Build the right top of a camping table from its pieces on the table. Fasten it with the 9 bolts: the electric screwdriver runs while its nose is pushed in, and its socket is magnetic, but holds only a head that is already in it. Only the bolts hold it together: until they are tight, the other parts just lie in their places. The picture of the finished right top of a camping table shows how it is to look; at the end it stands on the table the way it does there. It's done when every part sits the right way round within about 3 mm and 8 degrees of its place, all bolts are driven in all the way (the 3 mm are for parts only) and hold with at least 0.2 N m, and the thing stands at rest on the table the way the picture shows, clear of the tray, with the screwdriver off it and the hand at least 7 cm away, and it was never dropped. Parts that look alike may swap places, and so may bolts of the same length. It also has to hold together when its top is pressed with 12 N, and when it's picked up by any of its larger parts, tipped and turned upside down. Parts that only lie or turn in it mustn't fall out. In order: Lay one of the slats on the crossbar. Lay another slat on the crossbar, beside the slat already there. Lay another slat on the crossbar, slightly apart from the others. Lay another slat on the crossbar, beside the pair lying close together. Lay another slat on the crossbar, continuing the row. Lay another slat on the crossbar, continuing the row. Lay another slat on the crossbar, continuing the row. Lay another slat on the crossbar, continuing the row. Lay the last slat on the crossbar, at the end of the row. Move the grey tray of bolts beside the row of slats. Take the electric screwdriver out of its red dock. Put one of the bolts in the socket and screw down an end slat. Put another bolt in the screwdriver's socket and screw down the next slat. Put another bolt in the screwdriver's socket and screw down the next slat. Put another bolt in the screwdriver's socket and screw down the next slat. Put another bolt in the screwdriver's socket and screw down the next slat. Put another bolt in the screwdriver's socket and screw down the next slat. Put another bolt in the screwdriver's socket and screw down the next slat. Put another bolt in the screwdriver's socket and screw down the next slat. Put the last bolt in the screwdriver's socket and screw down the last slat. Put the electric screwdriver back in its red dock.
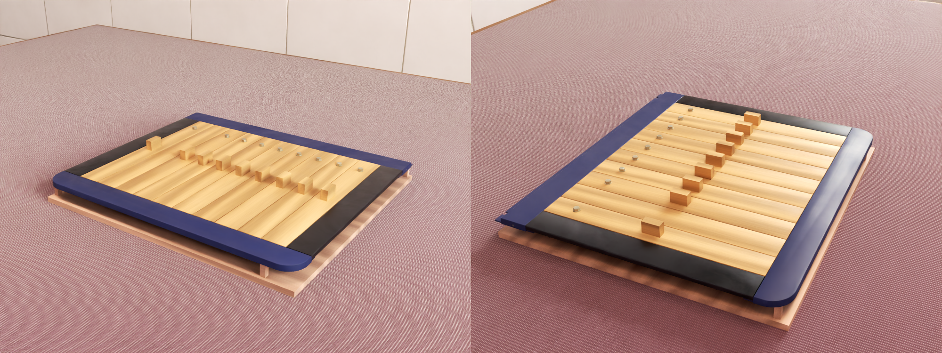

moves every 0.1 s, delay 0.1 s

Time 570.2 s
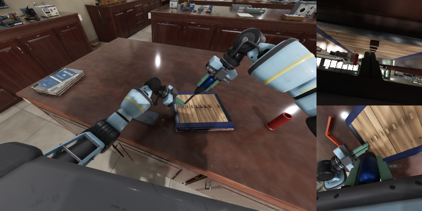C550 R554584351458591504584541464035e603550277 L539617352581558491511500599002e449596296 E512550

R501497500 L502496499
hold
R500499500
hold
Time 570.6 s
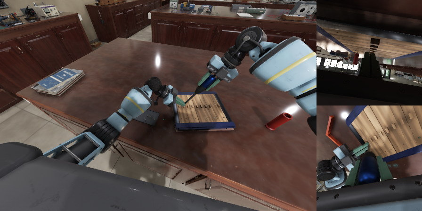C550 R555583350458591504584541464035e603550277 L540616352581558491511500599002e449596296 E512550

hold
hold
hold
hold
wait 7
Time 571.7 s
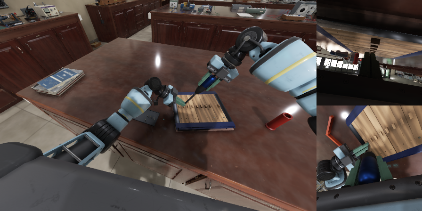C550 R555583350458591504584541464035e604550277 L540616352581558491511500599002e449596296 E512550

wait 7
L500500500500500499515
L500500500500500499513
hold
hold
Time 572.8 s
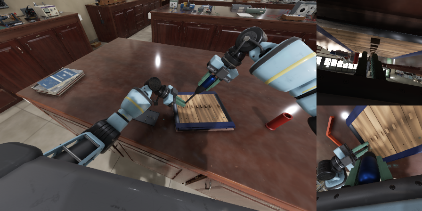C550 R555583350458591505584541464035e604550277 L540616352582557491511500599015e449596296 E512550

hold
hold
R500498500 L499500500
R501497500 L496499500
R504495498500500499500 L491497500502502501500e490498503
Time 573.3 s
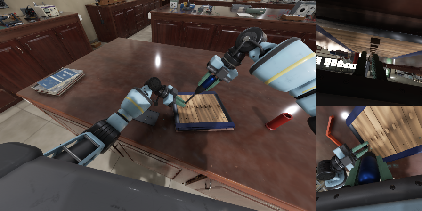C550 R555583350458591505584541464035e604550277 L540616352582557491511500599015e449596296 E512550

R509492495500500496500 L485497499507505502500
R516490489499500491500 L482497498514511503500
R525493481498500485500 L482499495523519505500
R532496476498500480500 L482500494530525507505
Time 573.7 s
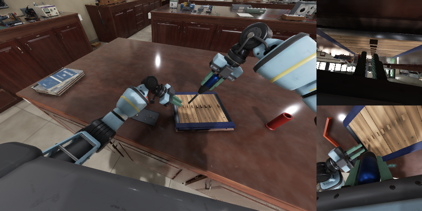C550 R558580348464593504586535463035e606547276 L534615352579560491520489597015e444596297 E512550

R532499474497500479500 L482502492535531509500
R528503477497500481500 L481503492537536510500
R519509485498500487500 L481504492535538510500
R510513493499500493500 L481503492532539510500
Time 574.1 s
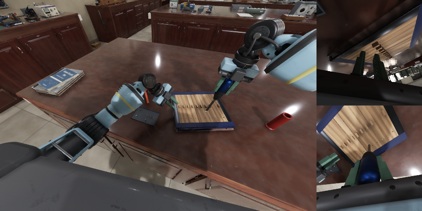C550 R572580338493600500592507462035e612543272 L526615349567574492561452562020e436593300 E512550

R504511497 L481503492529539510500
R501507499 L482502492527540510500
L481502492525543510500
L480502492524545511500e489483509
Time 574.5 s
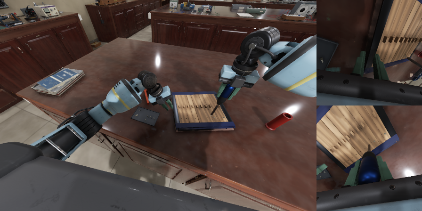C550 R574585335499600499593500462035e613544270 L518617345550586494586449492020e431588303 E512550

L480502491522547511500
L481502492519547511500
L482502492516545511500
L482501492514545511500
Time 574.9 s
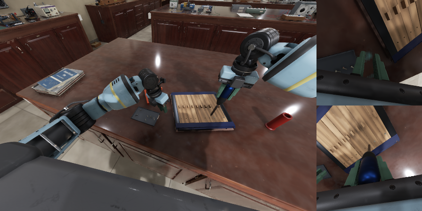C550 R574585336499600499593501462035e613544271 L509618342532595496561476425020e426582306 E512550

L481501492511548512500
L481501492509549513500
L482503493507547512500e497484507
L484506494504539510500
